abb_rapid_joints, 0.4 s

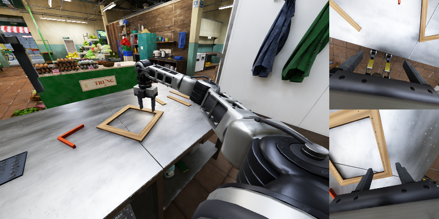R joints 87 47 -73 63 -99 103 -98, 545 -372 902, 0 -1 -100, -92 -40 0, 62. L joints 121 8 -80 63 -68 115 -117, 439 23 1126, 0 0 -100, 0 -100 0, 110. Torso joints 299. Base. Head -45 30. Camera 104 -64 1197, 61 -61 -50, -71 -71 0
T_ROB_R: MoveAbsJ [87.4,46.9,-72.6,63.5,-98.9,103.0,-98.4], vmax, fine, tool0;
T_ROB_R: g_MoveTo 61.9;
T_ROB_L: MoveAbsJ [120.5,7.8,-80.2,62.8,-67.5,114.9,-117.2], vmax, fine, tool0;
T_ROB_L: g_MoveTo 110.0;
Set_torso [298.7];
Set_base [0.0,0.0,0.0];
Set_head [-45.0,30.0];

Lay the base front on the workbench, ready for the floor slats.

T_ROB_R: MoveAbsJ [81.9,46.8,-73.8,58.4,-100.4,95.8,-103.3], vmax, fine, tool0;
